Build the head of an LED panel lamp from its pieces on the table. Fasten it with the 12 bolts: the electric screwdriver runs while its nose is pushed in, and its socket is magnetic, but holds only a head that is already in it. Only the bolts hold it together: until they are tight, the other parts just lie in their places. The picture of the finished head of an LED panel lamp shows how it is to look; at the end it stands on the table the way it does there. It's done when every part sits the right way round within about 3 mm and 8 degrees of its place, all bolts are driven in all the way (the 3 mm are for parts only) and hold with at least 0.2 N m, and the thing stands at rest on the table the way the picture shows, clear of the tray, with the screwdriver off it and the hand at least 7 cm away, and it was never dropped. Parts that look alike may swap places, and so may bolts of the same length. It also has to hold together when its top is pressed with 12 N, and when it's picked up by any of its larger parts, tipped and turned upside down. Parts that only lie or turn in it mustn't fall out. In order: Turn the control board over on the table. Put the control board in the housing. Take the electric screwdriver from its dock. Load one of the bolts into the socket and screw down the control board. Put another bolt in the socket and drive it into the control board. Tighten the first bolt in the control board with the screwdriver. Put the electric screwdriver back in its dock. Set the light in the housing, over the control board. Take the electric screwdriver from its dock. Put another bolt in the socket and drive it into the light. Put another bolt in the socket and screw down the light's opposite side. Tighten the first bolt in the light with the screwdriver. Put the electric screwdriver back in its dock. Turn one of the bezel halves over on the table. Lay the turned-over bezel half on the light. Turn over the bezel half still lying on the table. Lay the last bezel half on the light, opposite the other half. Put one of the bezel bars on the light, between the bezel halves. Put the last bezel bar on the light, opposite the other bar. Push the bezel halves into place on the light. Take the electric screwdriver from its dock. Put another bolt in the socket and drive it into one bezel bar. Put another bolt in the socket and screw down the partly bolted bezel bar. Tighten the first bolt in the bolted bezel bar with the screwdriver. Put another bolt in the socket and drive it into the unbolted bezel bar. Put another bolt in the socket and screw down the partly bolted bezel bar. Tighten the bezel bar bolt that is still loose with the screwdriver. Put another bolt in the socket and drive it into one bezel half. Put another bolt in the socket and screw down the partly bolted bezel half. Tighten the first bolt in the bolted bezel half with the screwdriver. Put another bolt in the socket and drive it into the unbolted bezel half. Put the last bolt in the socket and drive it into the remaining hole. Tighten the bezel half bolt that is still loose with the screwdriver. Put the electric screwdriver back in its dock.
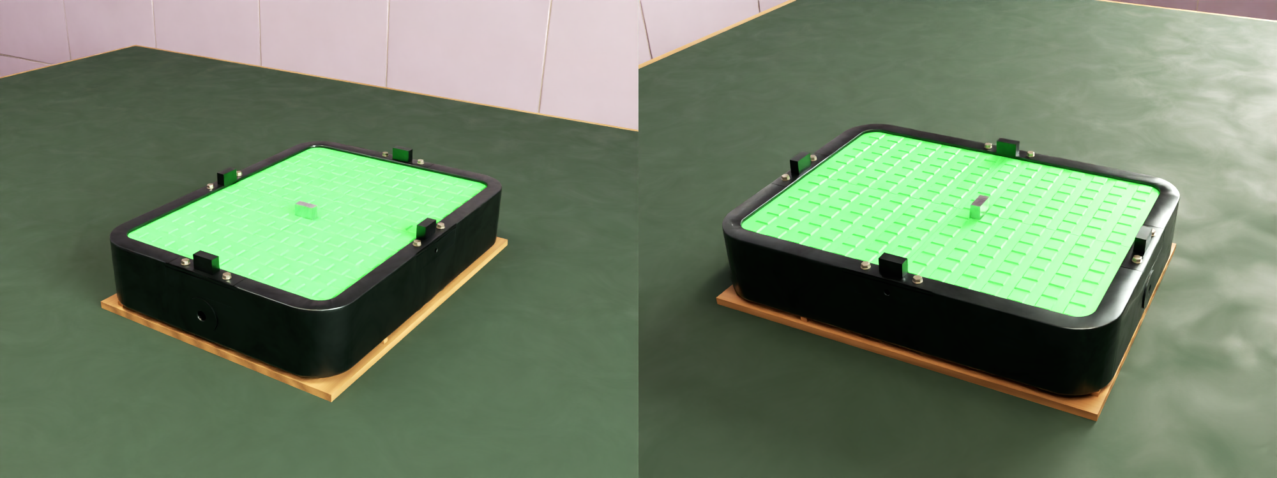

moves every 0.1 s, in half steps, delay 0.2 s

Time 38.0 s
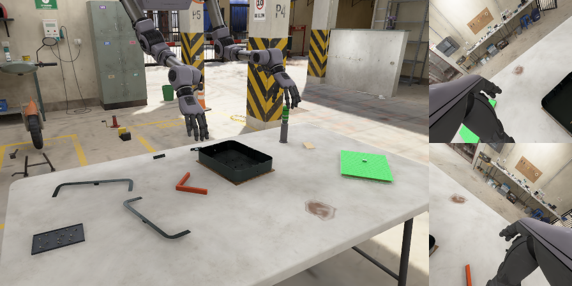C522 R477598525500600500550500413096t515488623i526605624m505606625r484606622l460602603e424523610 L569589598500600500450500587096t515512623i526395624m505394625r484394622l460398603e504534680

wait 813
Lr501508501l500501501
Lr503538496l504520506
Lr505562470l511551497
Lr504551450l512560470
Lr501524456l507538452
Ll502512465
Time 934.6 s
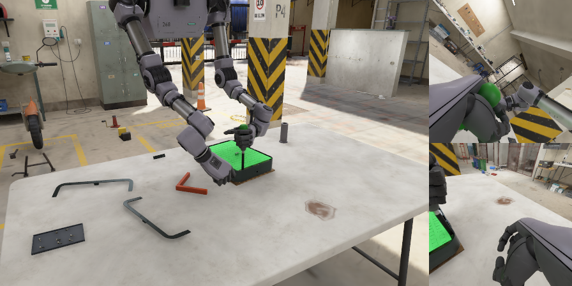C522 R500639510503586551590519462001t515535609i522558610m505544574r489540566l473538560e438554552 L508604537408496461461503592000t513475623i519469616m505457577r489461575l473464572e506567636

R499500498 B501496504
hold
hold
hold
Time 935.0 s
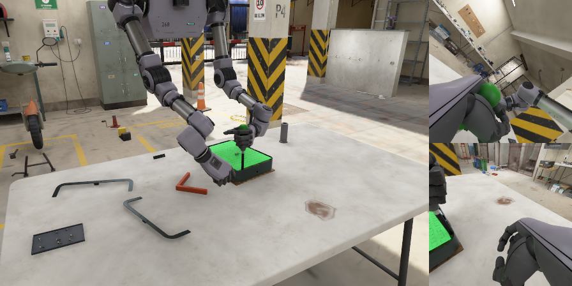C522 R500639509503586551591519462001t515535609i522558610m505544574r489540566l473538560e438554551 L508604536408495461461503592000t513475623i519469616m505457577r489461575l473464572e505567636

hold
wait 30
R500502500 L500500500
R500504500 L500502500
Re500506500 L500504500
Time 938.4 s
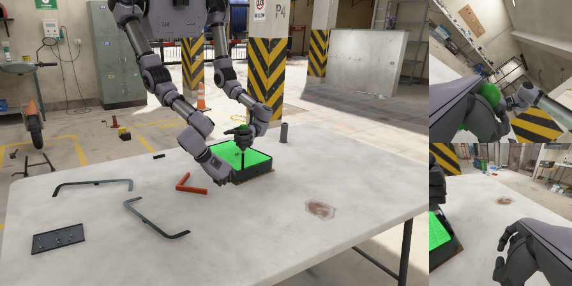C522 R501639509503586551591519462001t515535609i522558610m505544574r489540566l473538560e438554551 L508604536408496461461503592000t513475623i519470616m505457577r489461575l473464572e505567636

hold
L500500500
hold
hold
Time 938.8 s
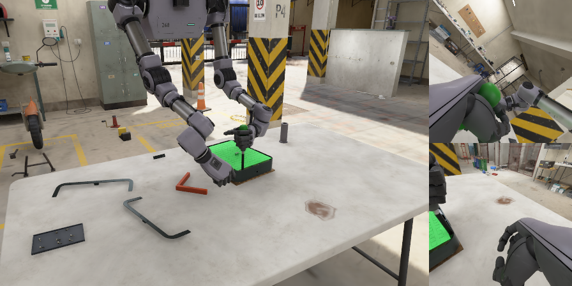C522 R500639509503586551591519462001t515535609i522558610m505544574r489540566l473538560e438555551 L508605536408496461461503592000t513475623i519470616m505457577r489461575l473464572e505568636

hold
hold
hold
hold
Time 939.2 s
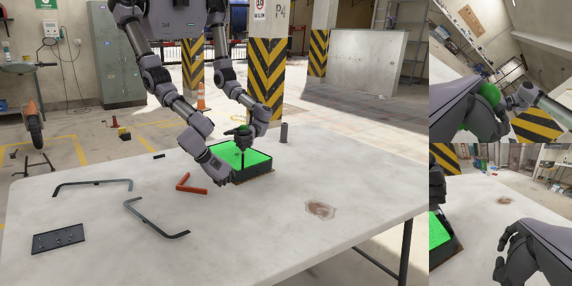C522 R500639509503586551591519462001t515535609i522558610m505544574r489540566l473538560e438555551 L508605536408496461461503592000t513475623i519470616m505457577r489461575l473464572e505568636

hold
hold
hold
hold
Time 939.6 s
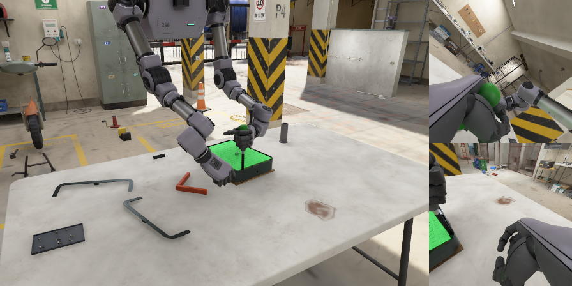C522 R501639509503586551591519462001t515535609i522558610m505544574r489540566l473538560e438555551 L508605536408496461461503592000t513475623i519470616m505457577r489461575l473464572e505568636

hold
hold
hold
hold
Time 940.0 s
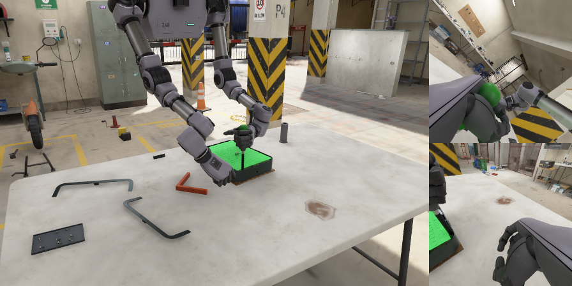C522 R501639509503586551591519462001t515535609i522558610m505544574r489540566l473538560e438555551 L508605536408496461461503592000t513475623i519470616m505457577r489461575l473464572e505568636

hold
hold
hold
hold
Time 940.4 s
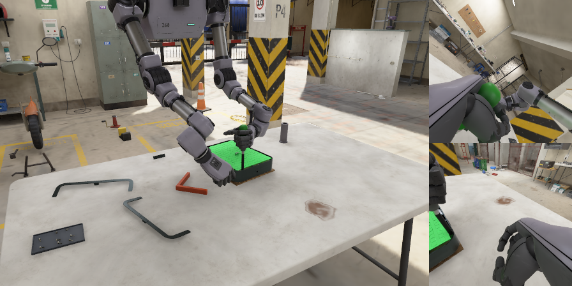C522 R500639509503586551591519462001t515535609i522558610m505544574r489540566l473538560e438555551 L508605536408496461461503592000t513475623i519470616m505457577r489461575l473464572e505568636

hold
hold
hold
hold
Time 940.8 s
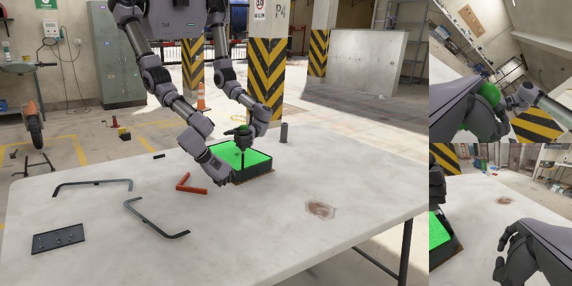C522 R500639509503586551591519462001t515535609i522558610m505544574r489540566l473538560e438555551 L508605536408496461461503592000t513475623i519470616m505457577r489461575l473464572e505568636

hold
hold
hold
hold
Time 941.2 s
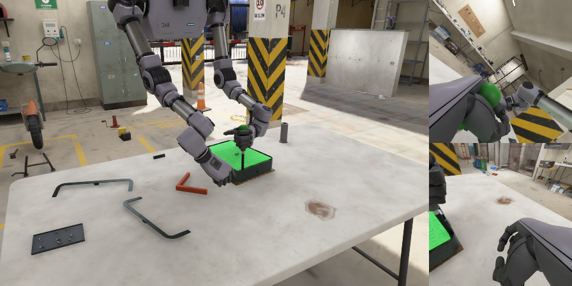C522 R500639509503586551591519462001t515535609i522558610m505544574r489540566l473538560e438555551 L508605536408496461461503592000t513475623i519470616m505457577r489461575l473464572e505568636

hold
hold
hold
hold
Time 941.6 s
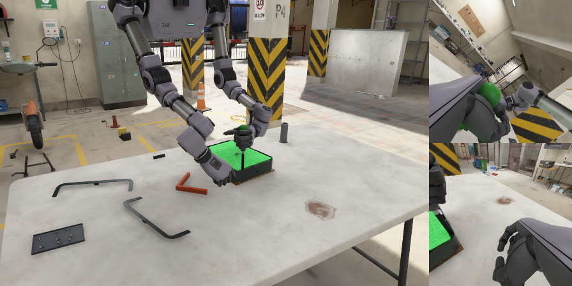C522 R500639509503586551591519462001t515535609i522558610m505544574r489540566l473538560e438555551 L508605536408496461461503592000t513475623i519470616m505457577r489461575l473464572e505568636

hold
hold
hold
hold
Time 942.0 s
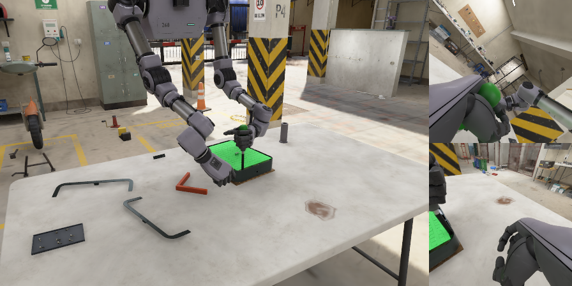C522 R501639509503586551591519462001t515535609i522558610m505544574r489540566l473538560e438555551 L508605536408496461461503592000t513475623i519470616m505457577r489461575l473464572e505568636

hold
hold
hold
hold
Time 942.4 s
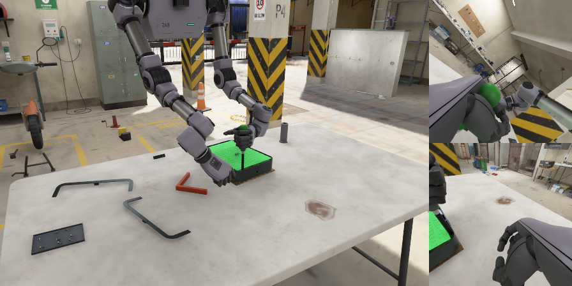C522 R500639509503586551591519462001t515535609i522558610m505544574r489540566l473538560e438555551 L508605536408496461461503592000t513475623i519470616m505457577r489461575l473464572e505568636

hold
hold
hold
hold
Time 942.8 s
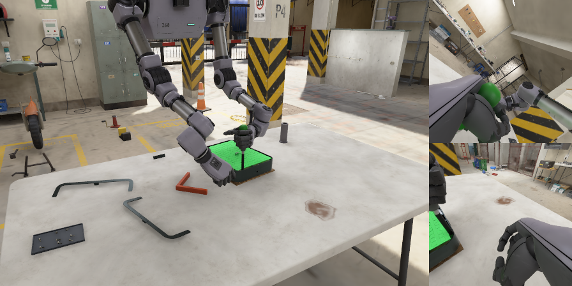C522 R500639509503586551591519462001t515535609i522558610m505544574r489540566l473538560e438555551 L508605536408496461461503592000t513475623i519470616m505457577r489461575l473464572e505568636

hold
hold
hold
hold
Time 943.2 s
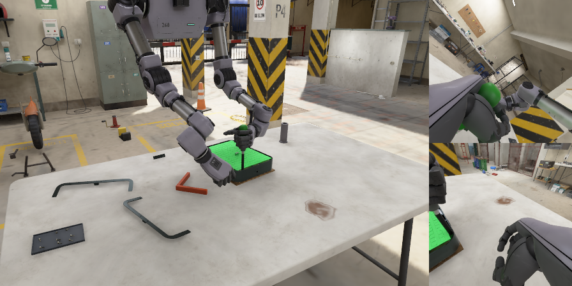C522 R500639509503586551591519462001t515535609i522558610m505544574r489540566l473538560e438555551 L508605536408496461461503592000t513475623i519470616m505457577r489461575l473464572e505568636

hold
hold
hold
hold
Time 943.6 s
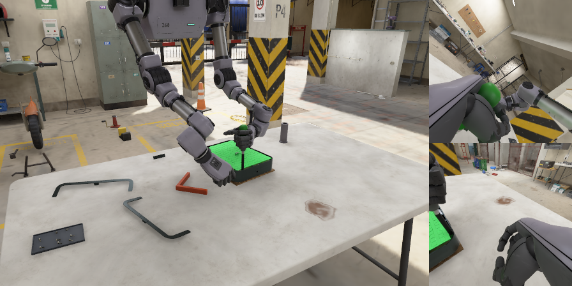C522 R500639509503586551591519462001t515535609i522558610m505544574r489540566l473538560e438555551 L508605536408496461461503592000t513475623i519470616m505457577r489461575l473464572e505568636

hold
hold
hold
hold
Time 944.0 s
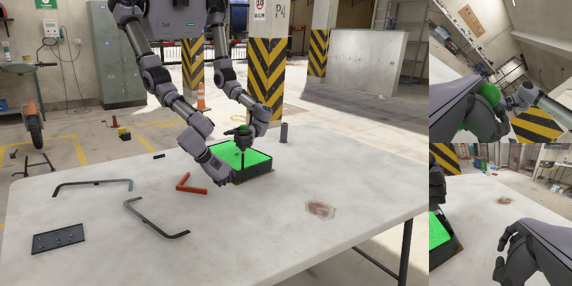C522 R500639509503586551591519462001t515535609i522558610m505544574r489540566l473538560e438555551 L508605536408496461461503592000t513475623i519470616m505457577r489461575l473464572e505568636

hold
hold
hold
hold
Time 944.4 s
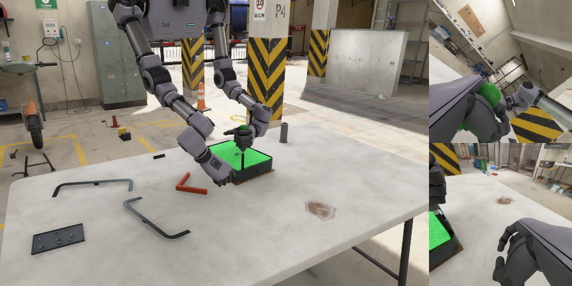C522 R500639509503586551591519462001t515535609i522558610m505544574r489540566l473538560e438555551 L508605536408496461461503592000t513475623i519470616m505457577r489461575l473464572e505568636

hold
hold
hold
hold
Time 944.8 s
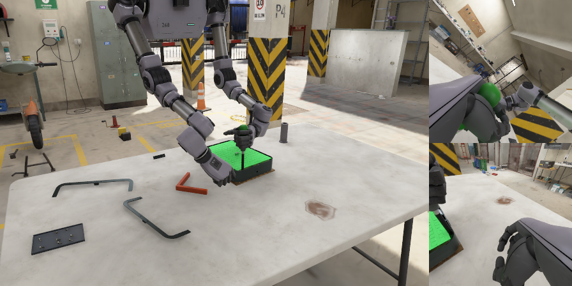C522 R500639509503586551591519462001t515535609i522558610m505544574r489540566l473538560e438555551 L508605536408496461461503592000t513475623i519470616m505457577r489461575l473464572e505568636

hold
hold
hold
hold
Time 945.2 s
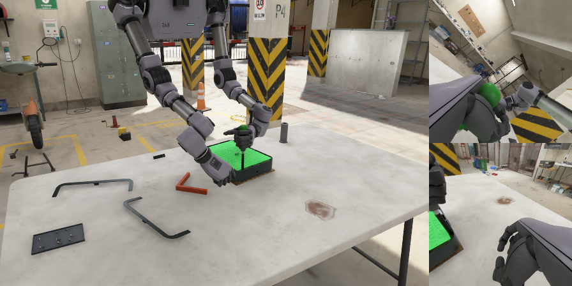C522 R500639509503586551591519462001t515535609i522558610m505544574r489540566l473538560e438555551 L508605536408496461461503592000t513475623i519470616m505457577r489461575l473464572e505568636

hold
hold
hold
hold
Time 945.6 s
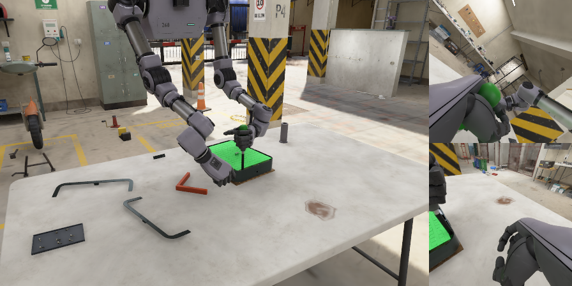C522 R500639509503586551591519462001t515535609i522558610m505544574r489540566l473538560e438555551 L508605536408496461461503592000t513475623i519470616m505457577r489461575l473464572e505568636

hold
hold
hold
L500502500
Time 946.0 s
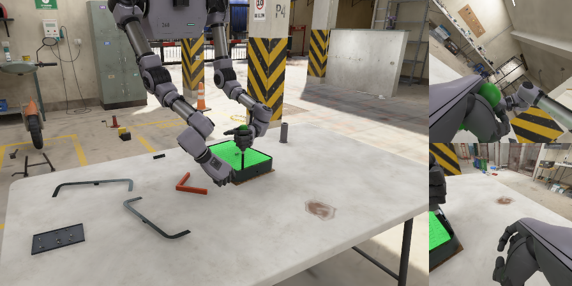C522 R500639509503586551591519462001t515535609i522558610m505544574r489540566l473538560e438555551 L508605536408496461461503592000t513475623i519470616m505457577r489461575l473464572e505568636

L500504500
L500506500
hold
hold
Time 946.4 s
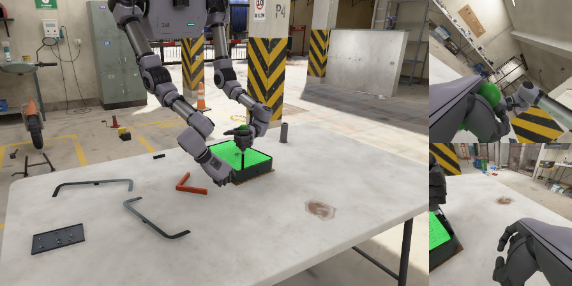C522 R500639509503586551591519462001t515535609i522558610m505544574r489540566l473538560e438555551 L508605536408496461461503592000t513475623i519470616m505457577r489461575l473464572e505567635

L501506502
hold
hold
hold
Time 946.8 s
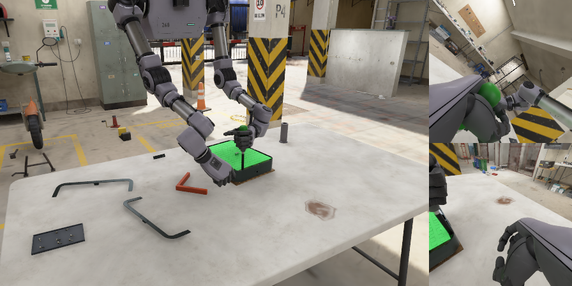C522 R500639509503586551591519462001t515535609i522558610m505544574r489540566l473538560e438555551 L508606536408496461460503592000t513475623i519470616m505457577r489461575l473464572e505567635

L501504502
L501506502
hold
hold
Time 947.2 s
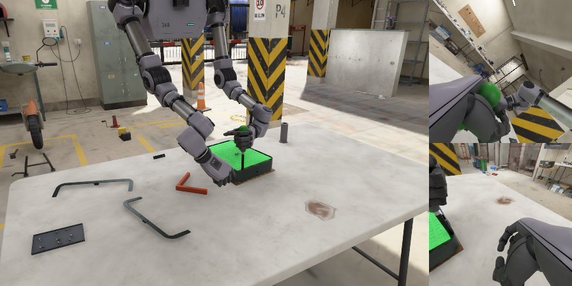C522 R500639509503586551591519462001t515535609i522558610m505544574r489540566l473538560e438555551 L508606536408496461461503592000t513475623i519470616m505457577r489461575l473464572e505567635

hold
L500506502
hold
hold
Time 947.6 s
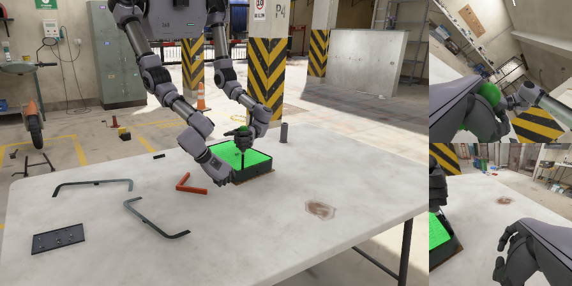C522 R501639509503586551591519462001t515535609i522558610m505544574r489540566l473538560e438555551 L508606536408496461460503592000t513475623i519470616m505457577r489461575l473464572e505567635

L501504502
hold
L501506502
hold
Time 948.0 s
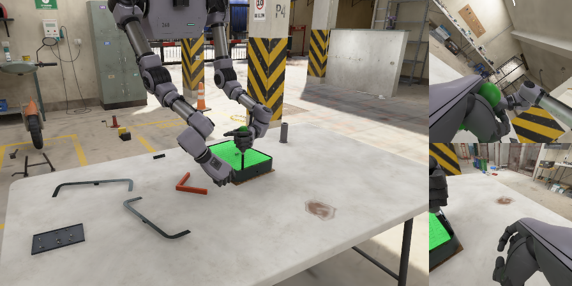C522 R500639509503586551591519462001t515535609i522558610m505544574r489540566l473538560e438555551 L508606536408496461460503592000t513475623i519470616m505457577r489461575l473464572e505567635

hold
hold
hold
hold
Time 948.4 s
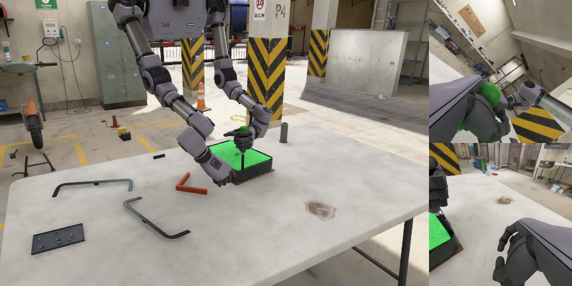C522 R500639509503586551591519462001t515535609i522558610m505544574r489540566l473538560e438555551 L508606536408496460460503592000t513475623i519470616m505457577r489461575l473464572e505567635

L501506502
hold
hold
hold
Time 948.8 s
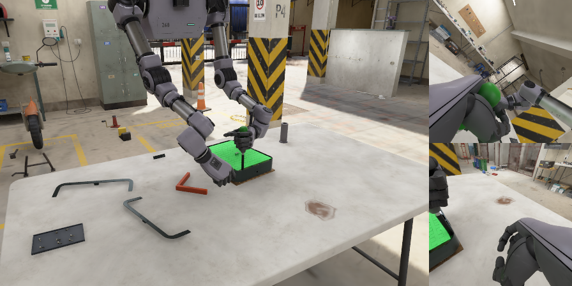C522 R500639509503586551591519462001t515535609i522558610m505544574r489540566l473538560e438555551 L508607536408496460460503592000t513475623i519470616m505457577r489461575l473464572e505567635

hold
hold
L500506502
hold
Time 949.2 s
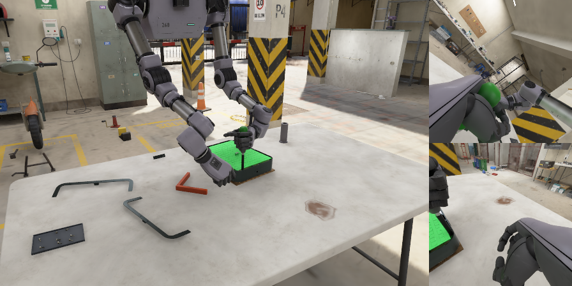C522 R501639509503586551591519462001t515535609i522558610m505544574r489540566l473538560e438555551 L508607536408496460460502592000t513476623i519470616m505456577r489461575l473464572e505567635

hold
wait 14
R500492500e500492500 L501498504e507490496
R500480500e500478500 L501484504e507478496
R500470500e500468498 L501474502i499517486e507468496
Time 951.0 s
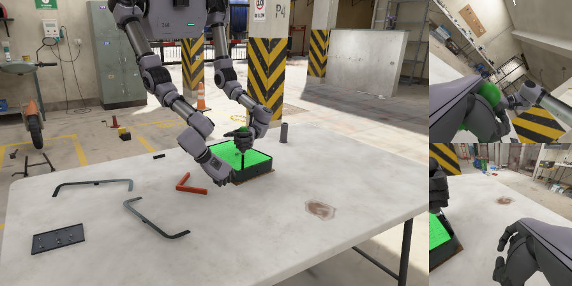C522 R500638509503586551591519462001t515535609i522558610m505544574r489540566l473538560e438554551 L508606536408496460460502592000t513476623i519470616m505456577r489461575l473464572e505567635

R502472500e500470498 L502470500e505470497
L500484500
R500496500
hold
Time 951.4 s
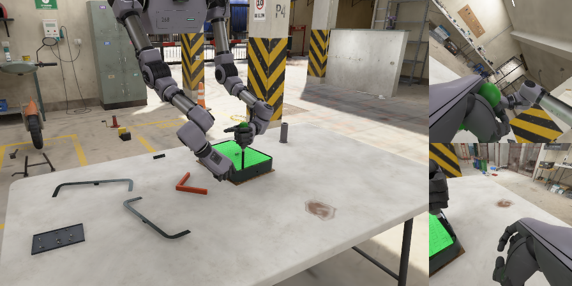C522 R501633509503586551591519462001t515535609i522558610m505544574r489540566l473538560e438549551 L508602536408496461461503592000t513476623i519469616m505457577r489461575l473464572e506561634

hold
hold
hold
hold
hold
hold
hold
hold
hold
hold
hold
hold
hold
hold
hold
hold
hold
hold
hold
hold
hold
hold
hold
hold
hold
hold
hold
hold
hold
hold
hold
R500500500
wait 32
L500496500
L500490500
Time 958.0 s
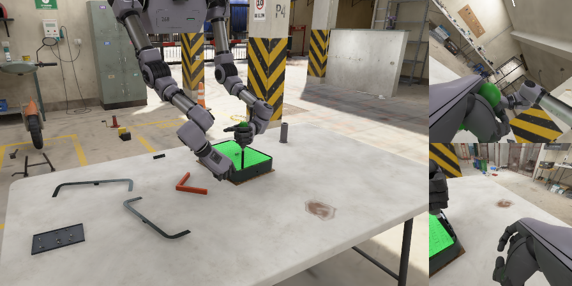C522 R501633509503586551591519462001t515535609i522558610m505544574r489540566l473538560e438549551 L508602536408496461461503592000t513476623i519470616m505457577r489461575l473464572e506562634

R498498500 L502484500
R493494496498502500500 L503476503500498498500
R483486492496504501500 L505470512500496498500
R472474489493504502500 L508472525500494500500
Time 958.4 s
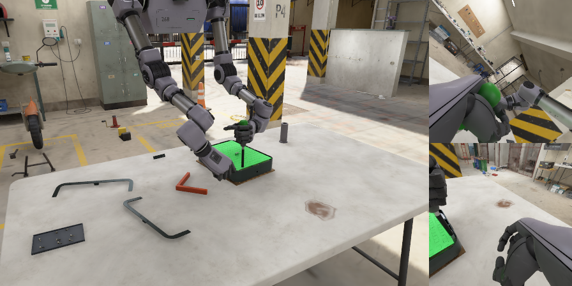C522 R500633509503586550590519462001t515535609i522558610m505544574r489540566l473538560e437550552 L508598537408496460460503592000t513476623i519470616m505457577r489461575l473464572e504562637

R459460484489506503500 L513474538500490500500
R447448479485508503500 L516480551498486500500
R437440479483510502500 L516482560498484500500
R429436481481512502500 L520484562498482500500
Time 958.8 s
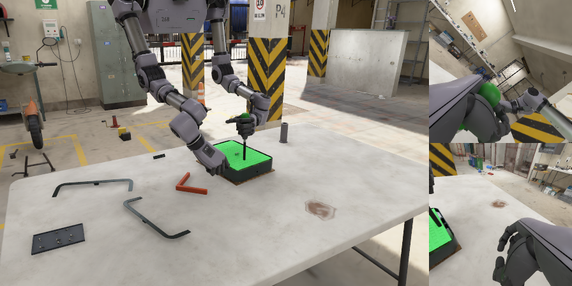C522 R492625505504590543588517456001t515535609i522558610m505544574r489540566l473538560e429556561 L511593544411496454454503589000t513476623i519470616m505457577r489461575l473464572e501563649

R426434484481512504500 L522480563498482500500
R425432488479512503500 L521478565498482500500
R426430490479512503500 L521478567500482500500
R428430499479512503500 L516480568500482500500
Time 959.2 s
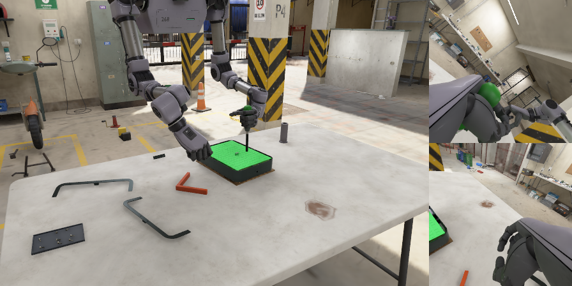C522 R476611501506596528583511446001t515535609i522558610m505544574r489540566l473538560e416562571 L516589557418496443443505582000t513476623i519470616m505457577r489461575l473464572e500562667

R427430503477514501500 L515480565500482500500
R426430509477514501500 L512480563500482500500
R427432511477512501500 L510480560500482502500
R435436513477512501500 L512480559500484502500
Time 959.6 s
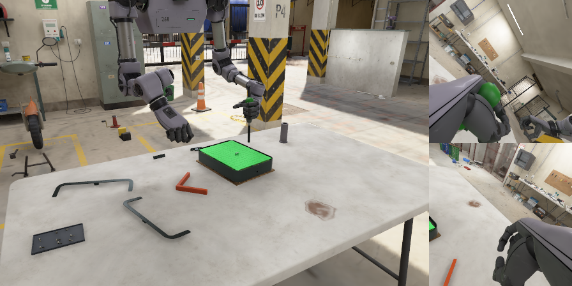C522 R461596501507599511577502437001t515535609i522558610m505544574r489540566l473538560e402564580 L520585571426496432432504573000t513476623i519470616m505457577r489461575l473464572e502555685

R443444515482512500500 L512482552501486502500
R455456514485508501500 L509486541502488500500
R467470508489506502500 L504492528500492500500
R486486505
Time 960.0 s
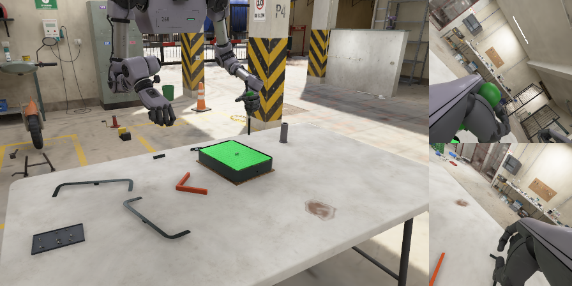C522 R448584504507600496572492431001t515535609i522558610m505544574r489540566l473538560e389562588 L522581582434496425425503566000t513476623i519470616m505457577r489461575l473464572e506547698

R498496500
hold
hold
hold
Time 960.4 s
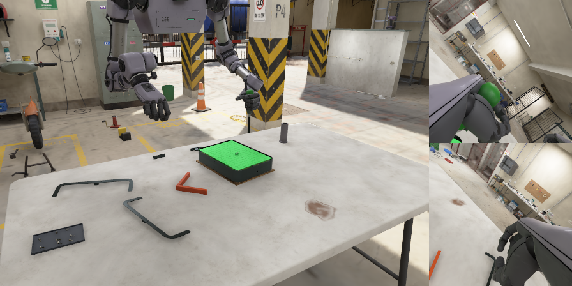C522 R446582504506600494571491430001t515535609i522558610m505544574r489540566l473538560e387562589 L523581583435495424424503565000t513476623i519470616m505457577r489461575l473464572e507546700

L502498500
hold
hold
hold
hold
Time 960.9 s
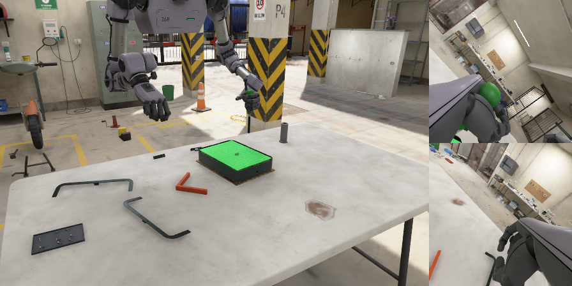C522 R446582504506600494571492430001t515535609i522558610m505544574r489540566l473538560e387562589 L523581583435495424424503565000t513476623i519470616m505457577r489461575l473464572e507546700

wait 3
B499503500
B497510500
B495521500
B492532500
B489541500
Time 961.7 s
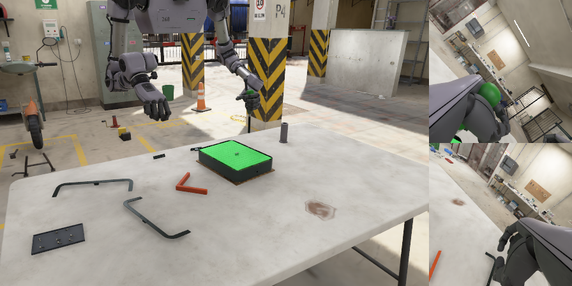C522 R448582506506600494571492430001t515535609i522558610m505544574r489540566l473538560e390562592 L524581585435495424424503565000t513476623i519470616m505457577r489461575l473464572e510546703

B487549500
B486555500
B484560500
B483563500
